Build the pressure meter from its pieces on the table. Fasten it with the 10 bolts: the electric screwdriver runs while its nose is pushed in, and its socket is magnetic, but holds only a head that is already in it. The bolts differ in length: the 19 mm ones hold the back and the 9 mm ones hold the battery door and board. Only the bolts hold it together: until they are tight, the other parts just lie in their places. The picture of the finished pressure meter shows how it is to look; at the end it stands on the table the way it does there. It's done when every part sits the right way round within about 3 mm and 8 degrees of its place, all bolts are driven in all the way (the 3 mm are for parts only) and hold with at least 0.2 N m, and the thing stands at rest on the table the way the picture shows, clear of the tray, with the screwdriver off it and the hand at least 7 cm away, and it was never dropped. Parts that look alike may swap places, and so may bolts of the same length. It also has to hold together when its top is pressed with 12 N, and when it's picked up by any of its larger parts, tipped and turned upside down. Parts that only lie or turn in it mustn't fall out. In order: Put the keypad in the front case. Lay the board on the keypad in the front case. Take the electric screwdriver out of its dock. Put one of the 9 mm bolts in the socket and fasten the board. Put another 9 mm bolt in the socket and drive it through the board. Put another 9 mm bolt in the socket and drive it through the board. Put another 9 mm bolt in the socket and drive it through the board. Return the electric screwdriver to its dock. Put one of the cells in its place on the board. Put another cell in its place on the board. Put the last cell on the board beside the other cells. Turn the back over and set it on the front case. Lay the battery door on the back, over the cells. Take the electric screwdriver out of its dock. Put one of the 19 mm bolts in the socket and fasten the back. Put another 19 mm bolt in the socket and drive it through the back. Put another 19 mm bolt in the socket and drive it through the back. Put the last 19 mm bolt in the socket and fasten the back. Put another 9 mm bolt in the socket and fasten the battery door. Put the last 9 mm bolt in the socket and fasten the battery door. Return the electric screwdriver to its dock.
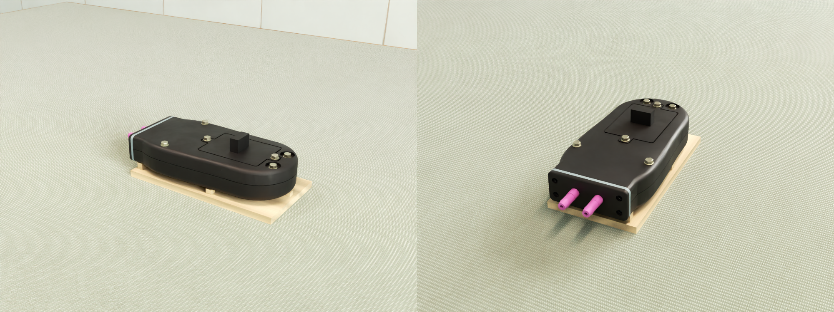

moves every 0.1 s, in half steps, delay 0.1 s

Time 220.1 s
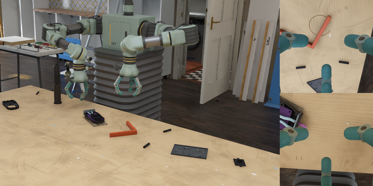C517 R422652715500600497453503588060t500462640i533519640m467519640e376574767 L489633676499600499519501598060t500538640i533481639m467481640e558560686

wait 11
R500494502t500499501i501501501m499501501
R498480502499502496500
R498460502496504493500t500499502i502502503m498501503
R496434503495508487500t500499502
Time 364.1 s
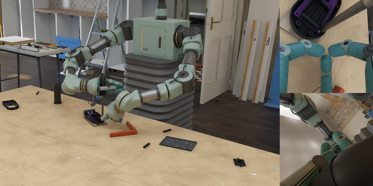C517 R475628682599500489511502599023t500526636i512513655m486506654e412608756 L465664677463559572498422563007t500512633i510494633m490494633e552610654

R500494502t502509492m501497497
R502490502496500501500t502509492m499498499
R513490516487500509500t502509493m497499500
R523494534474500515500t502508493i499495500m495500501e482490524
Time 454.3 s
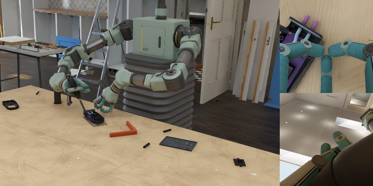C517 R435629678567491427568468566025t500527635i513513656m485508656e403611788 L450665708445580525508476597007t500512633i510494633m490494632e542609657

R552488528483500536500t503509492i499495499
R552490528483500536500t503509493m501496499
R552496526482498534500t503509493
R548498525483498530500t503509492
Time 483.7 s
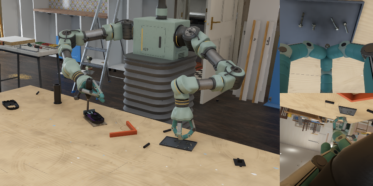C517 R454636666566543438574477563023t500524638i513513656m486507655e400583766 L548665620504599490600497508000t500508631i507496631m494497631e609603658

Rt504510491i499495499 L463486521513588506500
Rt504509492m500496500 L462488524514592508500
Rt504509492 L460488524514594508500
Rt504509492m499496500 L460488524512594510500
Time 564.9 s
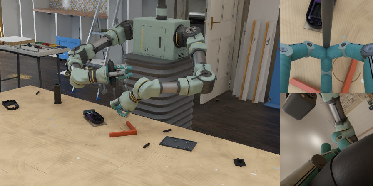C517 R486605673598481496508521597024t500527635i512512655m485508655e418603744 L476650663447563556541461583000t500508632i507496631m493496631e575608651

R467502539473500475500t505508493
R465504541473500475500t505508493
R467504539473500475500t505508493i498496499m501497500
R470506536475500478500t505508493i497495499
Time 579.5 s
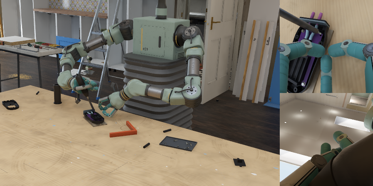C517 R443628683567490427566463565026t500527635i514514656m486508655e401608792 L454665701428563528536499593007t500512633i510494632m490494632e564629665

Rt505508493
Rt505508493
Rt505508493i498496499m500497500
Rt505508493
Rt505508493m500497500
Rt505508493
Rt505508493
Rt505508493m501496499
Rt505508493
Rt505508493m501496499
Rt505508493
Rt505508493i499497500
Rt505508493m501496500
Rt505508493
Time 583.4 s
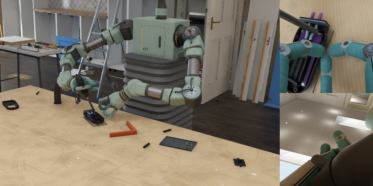C517 R443628682567489427565461565025t500527635i512512655m484507654e401608791 L454665701428563528536499593007t500512633i510494632m490494632e564629665

R502500500t505508493
R500500500t505508493m502497500
Rt505508493
R500498500t505508493
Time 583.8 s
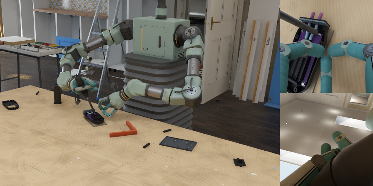C517 R443629682567490427565461565026t500527635i513512655m485508655e401609791 L454665701428563528536499593007t500512633i510494632m490494632e564629665

R500498500t505508493m500497500
R498498498t505508493
R507496503497500507500t505508493
R518494509493500516500t505508493
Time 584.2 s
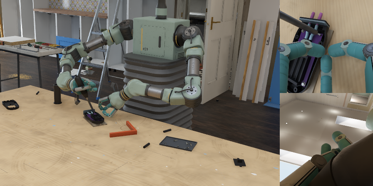C517 R442629682567490427565461565027t500527635i513512655m483509656e401608791 L454665701428563528536499593007t500512633i510494632m490494632e564629665

R534490518489500525500t505508493
R543490524483500530500t505508493m502496499
R550492529482500534500t505508493
R555494530480500534500t505508493m502496499
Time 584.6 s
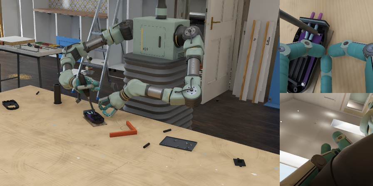C517 R447628684568493427570475567026t500527635i513513655m484508656e401608794 L454665701428563528536499593007t500512633i510494632m490494632e564629665

R555496530482500534500t505508493
R550500527483500530500t505508493m502496500
R543502524485500525500t505508493
R536504519488500521500t505508493
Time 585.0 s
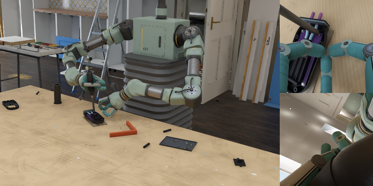C517 R456628689569499427572494569027t500527635i513512655m483509656e401608797 L454665701428563528536499593007t500512633i510494632m490494632e564629665

R527504515491500516500t505508493
Rt505508493m504494498
Rt505508493
Rt505508493
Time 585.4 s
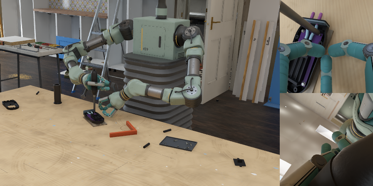C517 R458628690569501428572501569025t500527635i513512655m486508655e401608798 L454665701428563528536499593007t500512633i510494632m490494632e564629665

Rt505508493m501496499
R502500502t505508493
Rt505508493
Rt505508493m500496500
Rt505508493
R502496502t505508493m500496500
R502494502t505508493m500496499
R502490502t505508493m499496500
R495488497502500491500t505508493m500496499
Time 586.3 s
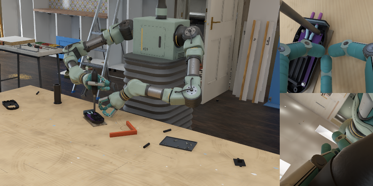C517 R458628690569501427573501569026t500527635i512512655m484509656e401608799 L454665701428563528536499593007t500512633i510494632m490494632e564629665

R477484486510500480500t505508493m501495499
R459486476516500468500t505508493m501495499e497492474
R442490466523500459500t505508493m502495499
R436496464526500456500t505508493
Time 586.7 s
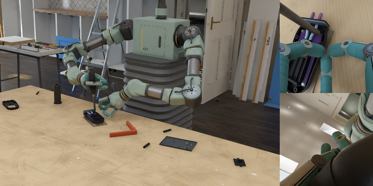C517 R453626688569496427572487569026t500527635i512512655m484508656e400608797 L454665701428563528536499593007t500512633i510494632m490494632e564629665

R431502462528500454500t505508493i500496499
R443504468523500461500t505508493
R463502479t505508493
Rt505508493i499496499
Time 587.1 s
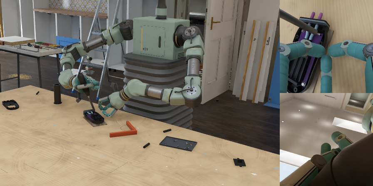C517 R443627682567489427565462566024t500527635i512511655m485508655e401608791 L454665701428563528536499593007t500512633i510494632m490494632e564629665

Rt505508493i498496499
Rt505508493i498496499
Rt505508493
Rt505508493
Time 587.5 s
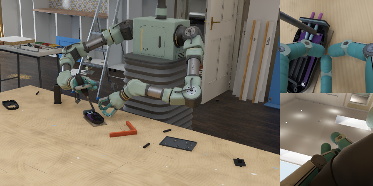C517 R443627682567489427565461565023t500527635i510511654m485508655e401608791 L454665701428563528536499593007t500512633i510494632m490494632e564629665

Rt505508493
Rt505508493i499497500
Rt505508493i500497500
Rt505508493
Rt505508493i501498501
Rt505508493
Rt505508493i502499501
Rt505508493i502499500
Rt505509493i500497500
Rt505509493i498495499
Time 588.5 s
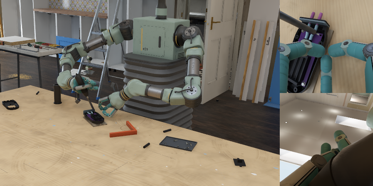C517 R443627682567489427565461565026t500525637i515515656m485508655e401608791 L454665701428563528536499593007t500512633i510494632m490494632e564629665

Rt505510491
Rt505510491
Rt505510491i498495499
Rt505509492i500496499
Rt505510492i499495499
Rt505509492i500496499
Rt505510491i502497499
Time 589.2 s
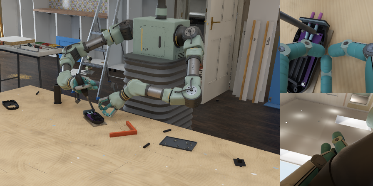C517 R443627682567489427565461565025t500527635i512513656m485508655e401608791 L454665701428563528536499593007t500512633i510494632m490494632e564629665

Rt505510491i502497499
Rt505509492i503497499m501496499
Rt505509493i503497499
Rt505509493i503497499
Rt505509492i503497498
Rt505510491i505498499
Rt505510491i506498499
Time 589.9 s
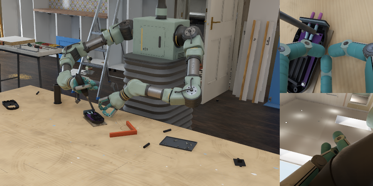C517 R443627682567489427565461565024t500526635i513512654m486508655e401608791 L454665701428563528536499593007t500512633i510494632m490494632e564629665

Rt505509492i506499499
Rt505509492i508501500
Rt505509493i501498500
Rt505508493m499496500
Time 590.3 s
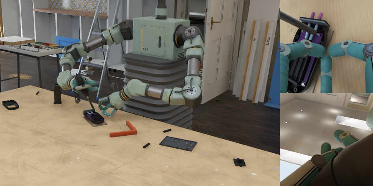C517 R443627682567489427565461565028t500527635i519514654m486508655e401608791 L454665701428563528536499593007t500512633i510494632m490494632e564629665

Rt505509492i497497500
Rt505509492
Rt505509492i497498500
Rt505508493
Rt505509492i498498500
Rt505508493i498497500
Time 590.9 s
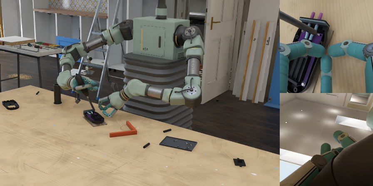C517 R443627682567489427565461565027t500527635i515513655m484508655e401608791 L454665701428563528536499593007t500512633i510494632m490494632e564629665

Rt505508493i498497500m501496499
Rt505508493i497497500
Rt505508493
Rt505508493
Rt505508493
Rt505508493i497496499m500497500
Rt505508493
Rt505508493i497495499
Rt505508493
Rt505508493
Rt505508493i497496499
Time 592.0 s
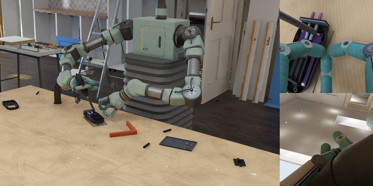C517 R443627682567489427565461565025t500527635i513513655m485508656e401608791 L454665701428563528536499593007t500512633i510494632m490494632e564629665

Rt505508493
Rt505508493
Rt505508493m502496499
Rt505508493
Rt505508493
Rt505508493i498496500
Rt505508493m501497499
Rt505508493i497495499
Rt505508493i498495499
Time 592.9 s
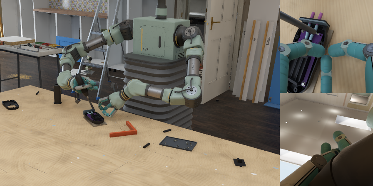C517 R443627682567489427565461565026t500527635i514514656m486508655e401608791 L454665701428563528536499593007t500512633i510494632m490494632e564629665

Rt505508493i497495499
Rt505508493i499496499m501497500
Rt505508493i497495499
Rt505508493m500497500
Rt505508493
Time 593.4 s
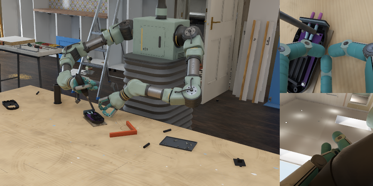C517 R443627682567489427565461565025t500527635i512512656m485509656e401608791 L454665701428563528536499593007t500512633i510494632m490494632e564629665

Rt505508493i499496499
Rt505508493i498495499m500496499
Rt505508493i499496499
Rt505508493i499496499
Rt505508493
Rt505508493m500496500
Rt505508493
Rt505508493i499496500m499496500
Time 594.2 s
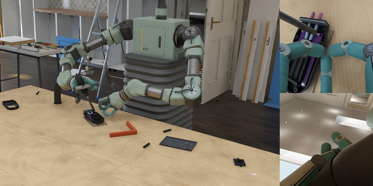C517 R443627682567489427565461565024t500527635i511511655m485508656e401608791 L454665701428563528536499593007t500512633i510494632m490494632e564629665

Rt505508493
Rt505508493i500497500
Rt505508493
Rt505508493
Rt505508493
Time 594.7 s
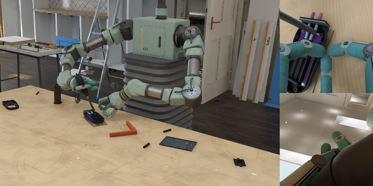C517 R443627682567489427565461565025t500527635i513512655m485508656e401608791 L454665701428563528536499593007t500512633i510494632m490494632e564629665

Rt505508493
Rt505508493m501495499
Rt505508493
Rt505508493
Rt505508493
Rt505508493
Rt505508493
Rt505508493
Rt505508493
Rt505508493i500497499m499496500
Rt505508493
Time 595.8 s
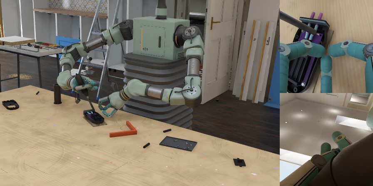C517 R443627682567489427565461565025t500527635i512512655m484508656e401608791 L454665701428563528536499593007t500512633i510494632m490494632e564629665

Rt505508493
Rt505508493i498496499m500496499
Rt505508493m500496499
Rt505508493m500496499
R502500502502500500500t505508493i498496500m500496499
R505504503t505508493
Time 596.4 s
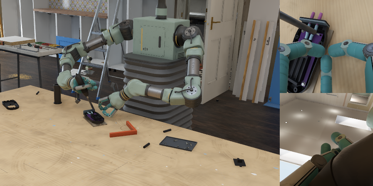C517 R443627682567489427565461565024t500527635i511511654m485508655e401608791 L454665701428563528536499593007t500512633i510494632m490494632e564629665

R505506503t505508493i500497500m501496499
R505506503t505508493i502498500m502495499
Rt505508493
R502502502t505508493
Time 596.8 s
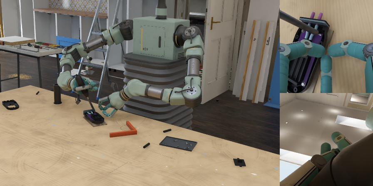C517 R443628682567489427565461565024t500527635i512512655m486507654e401609791 L454665701428563528536499593007t500512633i510494632m490494632e564629665

Rt505508493
R500500500t505508493i500497500m500497500
Rt505508493m499497500
R498500500t505508493m498498500
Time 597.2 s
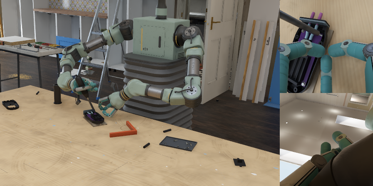C517 R443629682567489427565461565025t500527635i513513655m486507655e401609791 L454665701428563528536499593007t500512633i510494632m490494632e564629665

R498500500t505508493m498498501
R498500500t505508493
R505498503497500507500t505508493
R518494509492500514500t505508493i499495500m500497500
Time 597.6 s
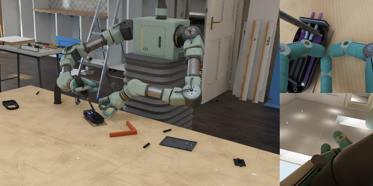C517 R442629682567489426565460565029t500527635i514514656m481510657e401609791 L454665701428563528536499593007t500512633i510494632m490494632e564629665

R532490518488500523500t505508493m502496499
R543488524483500530500t505508493
R550492529482500534500t505509493i499495500m500497499
R555494530481500536500t505509493i498494499m501497499
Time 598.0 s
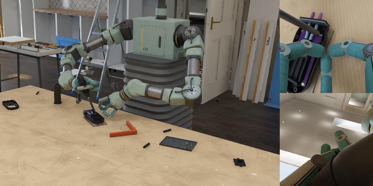C517 R448628685568493427569473567028t500526636i516515656m483509656e401608794 L454665701428563528536499593007t500512633i510494632m490494632e564629665

R555494530482500534500t505510491i497493499m502496499
R550496527484500532500t505510491m502495499
R545498524485498527500t505510491i497493499m502495499
R538500519489498525500t505509492
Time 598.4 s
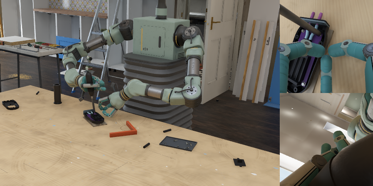C517 R454628688568497427572490568026t500526636i514513656m485508655e401609798 L454665701428563528536499593007t500512633i510494632m490494632e564629665

R529498515491498518500t505509492
R518498511t505509492
Rt505509493i498495498
Rt505508493i498495498
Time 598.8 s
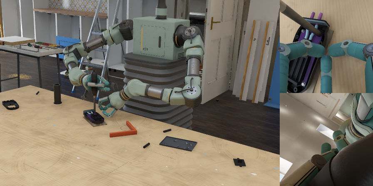C517 R458629691569499428572500569026t500527634i514513656m485508655e401609799 L454665701428563528536499593007t500512633i510494632m490494632e564629665

Rt505509492i497495498
Rt505510491i499496498m500496500
Rt505509492i500496498
Rt505509492
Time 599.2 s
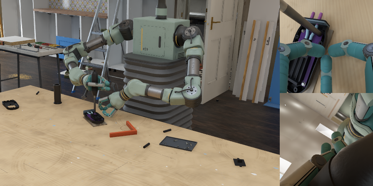C517 R458629691569499428572500569025t500527635i512512656m485508656e401609799 L454665701428563528536499593007t500512633i510494632m490494632e564629665

Rt505509493i501497498m500496499
R504500501t505509493i502498498m499496500
R504504501502502500500t505509492i503499499m500495499
R504506501t505510491i506501501
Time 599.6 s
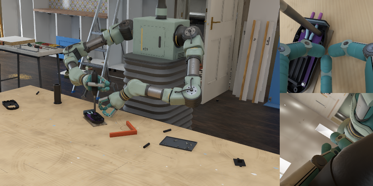C517 R458629691570499428572501570023t500524638i510510653m483510656e401609799 L454665701428563528536499593007t500512633i510494632m490494632e564629665

R504508501t505510491i508502502m502493498
R502510502t505509492i502499501
R502512502t505509492i499498500
Rt505508493i497497500m500494499
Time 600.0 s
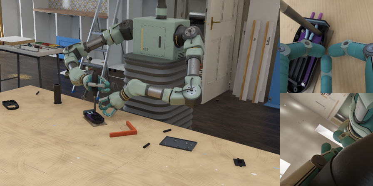C517 R458630691569500428572501569025t500527635i515512654m486508655e401609799 L454665701428563528536499593007t500512633i510494632m490494632e564629665

R503510504t505508493
R502510502t505508493m501495499
R502510502t505508493i502500501
R502512502t505508493i501499501
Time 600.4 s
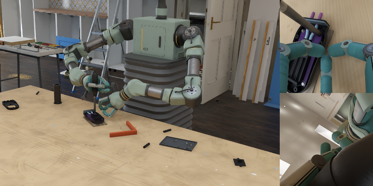C517 R458630691569501428572501569024t500527635i513512654m486506654e401609798 L455665701428563528536499593007t500512633i510494632m490494632e564629665

Rt505508493
R502512502t505508493i497496500m500496500
R502514502t505508493
R501516504t505508493i496496499m499497500
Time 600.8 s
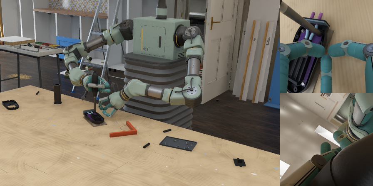C517 R459631690569502428572501569026t500527635i514513656m486507655e401609798 L455665701428563528536499593007t500512633i510494632m490494632e564629665

R501516504t505508493m499497500
R501518504t505508493m499497500
R501518504t505508493i498496499m499497500
R500520502t505508493
